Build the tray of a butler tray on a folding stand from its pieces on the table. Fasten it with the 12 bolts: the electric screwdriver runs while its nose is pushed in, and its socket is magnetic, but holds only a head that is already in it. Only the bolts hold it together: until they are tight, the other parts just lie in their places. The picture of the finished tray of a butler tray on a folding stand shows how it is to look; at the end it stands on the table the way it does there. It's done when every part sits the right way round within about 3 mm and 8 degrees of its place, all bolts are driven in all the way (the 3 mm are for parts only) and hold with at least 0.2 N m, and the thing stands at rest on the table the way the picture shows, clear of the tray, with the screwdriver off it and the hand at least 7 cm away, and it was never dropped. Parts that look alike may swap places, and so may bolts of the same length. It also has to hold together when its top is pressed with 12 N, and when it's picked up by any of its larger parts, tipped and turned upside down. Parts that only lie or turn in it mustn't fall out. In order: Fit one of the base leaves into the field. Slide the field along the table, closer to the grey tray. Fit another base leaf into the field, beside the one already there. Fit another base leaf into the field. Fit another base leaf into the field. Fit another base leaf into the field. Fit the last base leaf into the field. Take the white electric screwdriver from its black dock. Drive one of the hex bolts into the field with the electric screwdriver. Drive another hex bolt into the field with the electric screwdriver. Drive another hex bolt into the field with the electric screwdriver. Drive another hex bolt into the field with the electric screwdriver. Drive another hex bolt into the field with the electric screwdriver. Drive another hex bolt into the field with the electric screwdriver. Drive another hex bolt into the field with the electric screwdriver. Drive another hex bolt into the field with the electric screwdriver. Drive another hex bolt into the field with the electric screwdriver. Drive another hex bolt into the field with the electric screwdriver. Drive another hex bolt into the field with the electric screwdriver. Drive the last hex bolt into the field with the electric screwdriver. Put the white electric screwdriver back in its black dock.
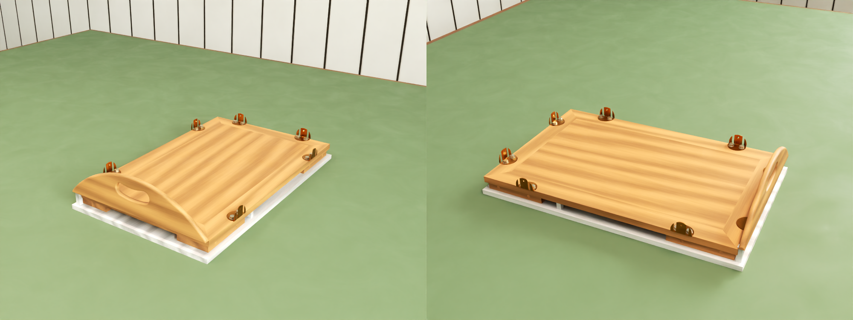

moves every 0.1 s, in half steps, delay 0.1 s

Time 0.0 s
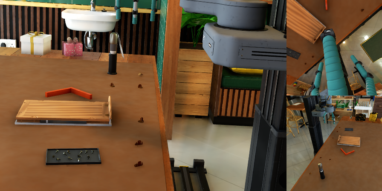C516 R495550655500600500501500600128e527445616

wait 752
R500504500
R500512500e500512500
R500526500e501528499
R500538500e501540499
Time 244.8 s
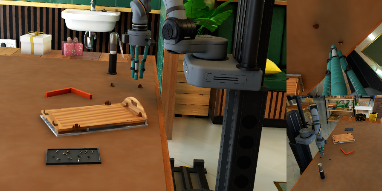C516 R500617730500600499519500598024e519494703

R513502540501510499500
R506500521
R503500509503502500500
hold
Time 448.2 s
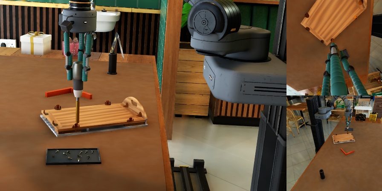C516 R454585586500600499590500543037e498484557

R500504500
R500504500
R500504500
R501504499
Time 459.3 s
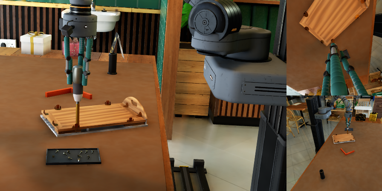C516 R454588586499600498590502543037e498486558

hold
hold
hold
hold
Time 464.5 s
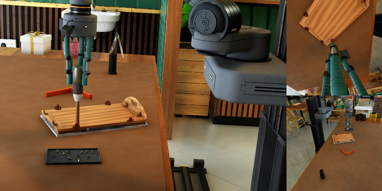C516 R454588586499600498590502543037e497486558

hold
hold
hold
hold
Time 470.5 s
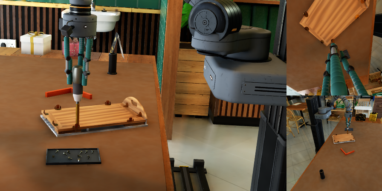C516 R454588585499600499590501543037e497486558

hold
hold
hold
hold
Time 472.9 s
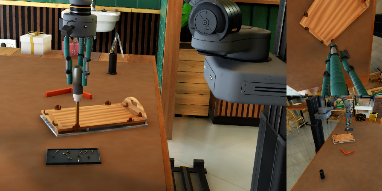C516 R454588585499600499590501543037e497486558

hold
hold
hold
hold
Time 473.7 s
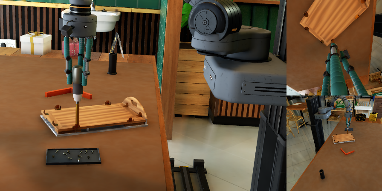C516 R454588586499600499590501543037e498486558

hold
hold
hold
hold
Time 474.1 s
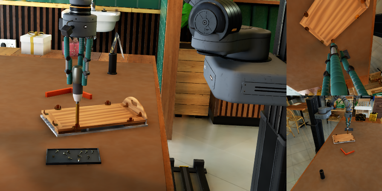C516 R454588586499600499590501543037e498486558

hold
hold
hold
hold
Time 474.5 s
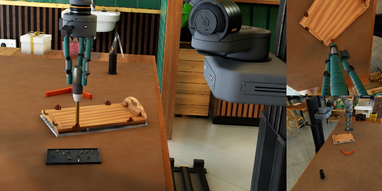C516 R454588586499600499590501543037e498486558

hold
hold
hold
hold
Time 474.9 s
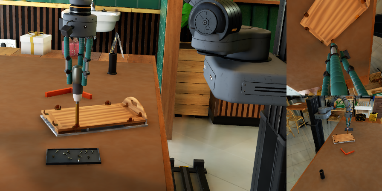C516 R454588586499600499590502543037e498486558

hold
hold
hold
R503514500
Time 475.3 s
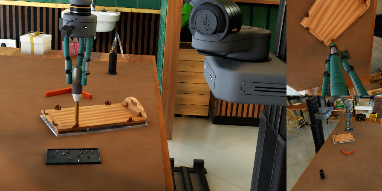C516 R454588586498600500590502543036e498486557

R503512500
hold
hold
hold
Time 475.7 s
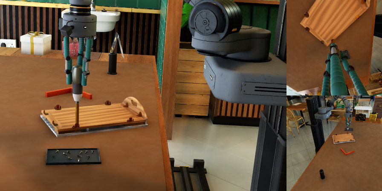C516 R454588586499600500590501543037e498486557

hold
hold
hold
hold
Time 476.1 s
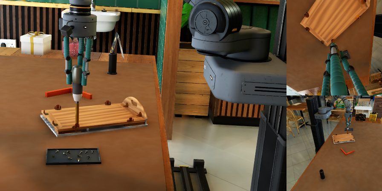C516 R454588586499600500590501543037e498486557

hold
hold
hold
hold
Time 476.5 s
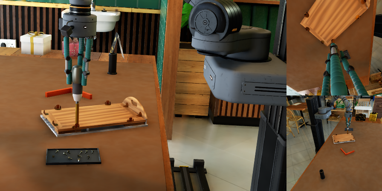C516 R454588586499600500590501543037e498486557

hold
hold
hold
hold
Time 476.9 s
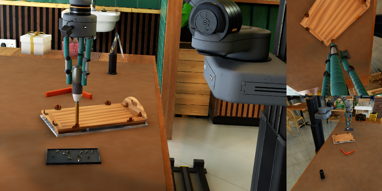C516 R454588586499600500590501543037e498486557

hold
hold
hold
hold
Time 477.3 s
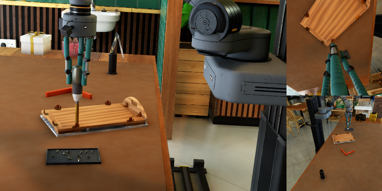C516 R454588586499600500590501543037e498486557

hold
hold
hold
hold
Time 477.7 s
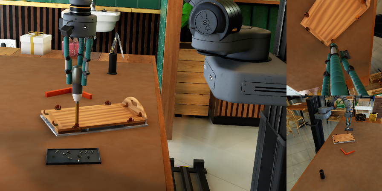C516 R454588586498600500590502543037e498486557

hold
hold
hold
hold
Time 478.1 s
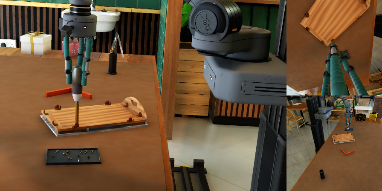C516 R454588586498600500590502543037e498486557

hold
hold
hold
hold
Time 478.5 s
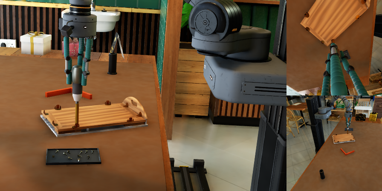C516 R454588586498600500590502543037e498486557

hold
hold
hold
hold
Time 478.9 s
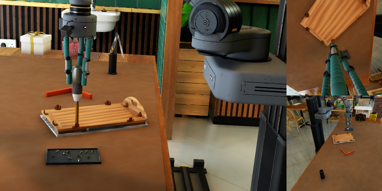C516 R454588586498600500590502543037e498486557

hold
hold
hold
hold
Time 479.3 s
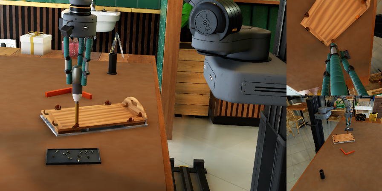C516 R454588586498600500590502543037e498486557

hold
hold
hold
hold
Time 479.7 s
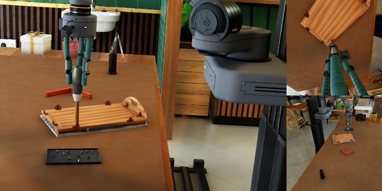C516 R454588586498600500590502543037e498486557

hold
hold
hold
hold
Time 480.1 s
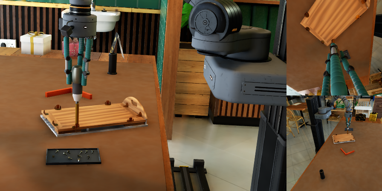C516 R454588586498600500590502543037e498486557

hold
hold
hold
hold
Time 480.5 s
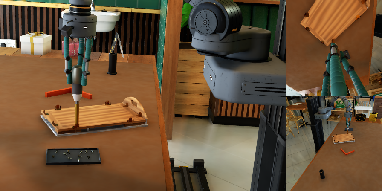C516 R454588586498600500590502543037e498486557

R506508500
R507506499
R506504500
R504502502
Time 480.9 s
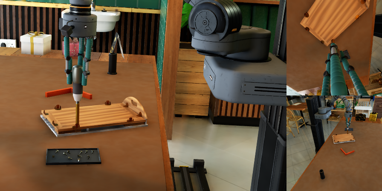C516 R454588586499600499590501543037e498486557

R504500502
R504498499
hold
hold
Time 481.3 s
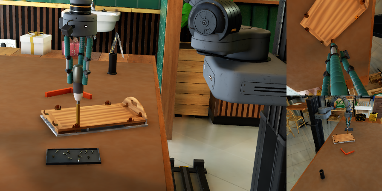C516 R454587586499600500590501543037e498485557

hold
hold
hold
hold
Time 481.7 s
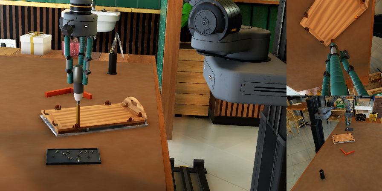C516 R454587586499600500590501543037e498485557

hold
hold
hold
hold
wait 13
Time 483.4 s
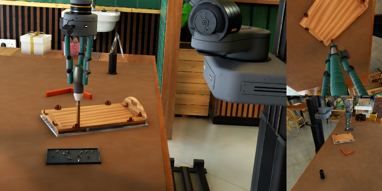C516 R454587586499600499590501543037e498485557

hold
hold
hold
hold
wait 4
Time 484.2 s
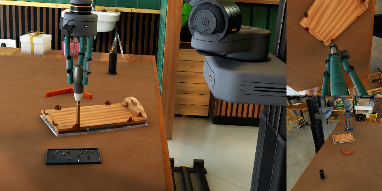C516 R454587586499600499590501543037e498485557

hold
hold
hold
hold
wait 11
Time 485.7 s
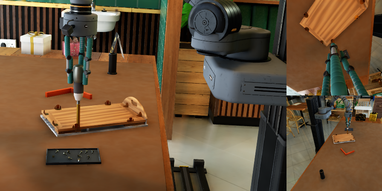C516 R455587586499600499590501543037e498485557

hold
hold
hold
hold
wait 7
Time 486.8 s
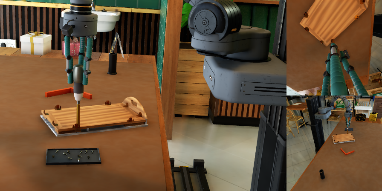C516 R455587586499600499590501543037e498485557

hold
hold
hold
hold
hold
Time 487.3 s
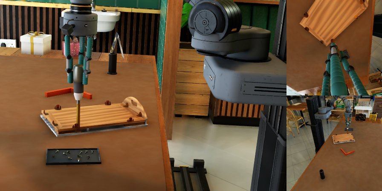C516 R455587586499600499590501543037e498485557

hold
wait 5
R500502500
hold
R499504501
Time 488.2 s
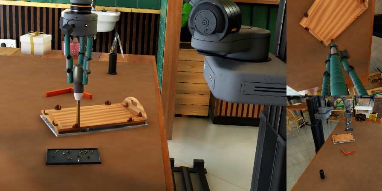C516 R454587586499600499590501543037e498485557

R497504500
R497504500
R497504500
R497502500
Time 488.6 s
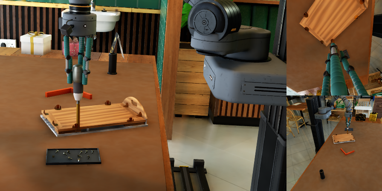C516 R454587586500600499590500543037e497485557

hold
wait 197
R499502501
R497500503
hold
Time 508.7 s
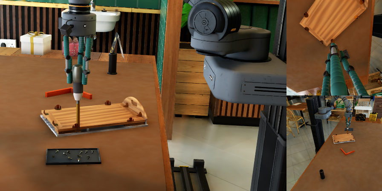C516 R454587586500600499590500543037e497485557

hold
hold
hold
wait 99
R497500503
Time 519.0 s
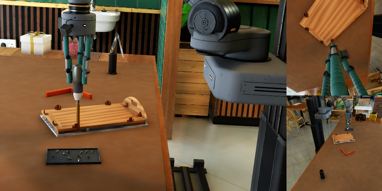C516 R454587586500600499590500543037e497485558

R497498503
R497496503
R497494500
R499492499
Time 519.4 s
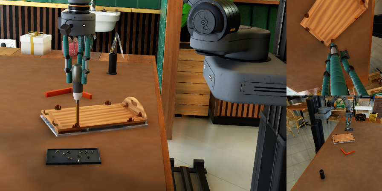C516 R454587586500600500590500543037e497485558

R500492500
hold
R500496500
hold
hold
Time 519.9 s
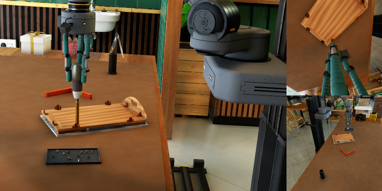C516 R453586586500600500590500543037e497485557

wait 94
R500494500
R501492499
R503488500
R504486499501500501500
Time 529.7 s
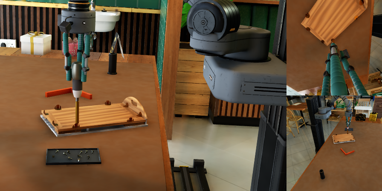C516 R454585586500600500590500543037e498485557

R506482500
R506482500501500501500
R506484500
R506488500
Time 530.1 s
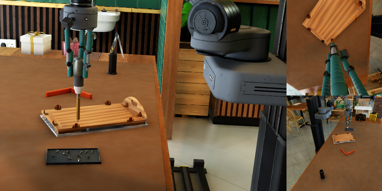C516 R455582586499600501590501543037e500482556

R503492500
R500496500501500501500
hold
hold
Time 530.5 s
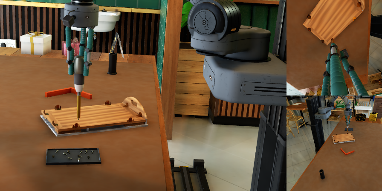C516 R455580586498600501590501543037e501481556

hold
hold
hold
hold
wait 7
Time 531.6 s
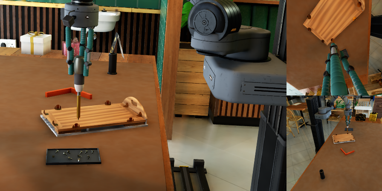C516 R455580586498600501590501543037e501481555

hold
hold
hold
hold
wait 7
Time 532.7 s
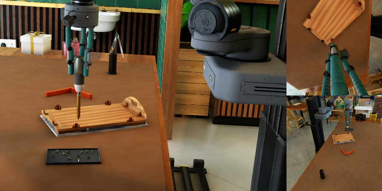C516 R455580586498600501590501543037e501481555

hold
hold
hold
hold
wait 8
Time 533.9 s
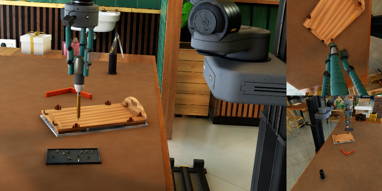C516 R455580586498600501590501543037e501481555

hold
hold
hold
hold
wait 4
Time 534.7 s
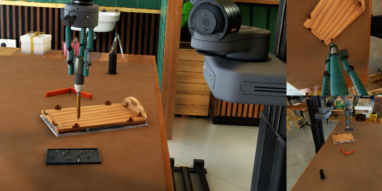C516 R455580586498600501590501543037e501481555

hold
hold
hold
hold
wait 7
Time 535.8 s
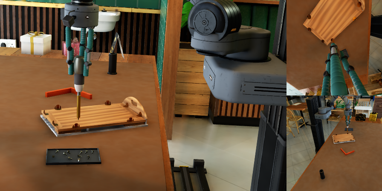C516 R455580586498600501590501543037e501481555

hold
hold
hold
hold
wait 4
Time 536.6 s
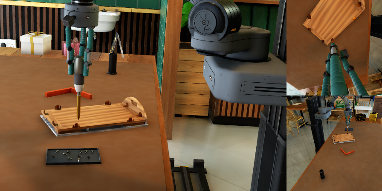C516 R455580586498600501590501543037e501481555

hold
hold
hold
hold
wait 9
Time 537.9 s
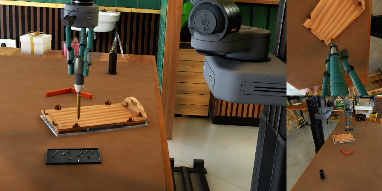C516 R455580586498600501590501543037e501481555

hold
hold
hold
hold
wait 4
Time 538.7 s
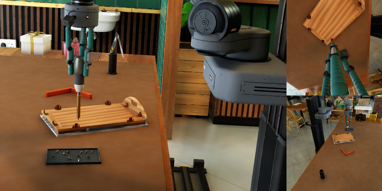C516 R455580586498600501590501543037e501481555

hold
hold
hold
hold
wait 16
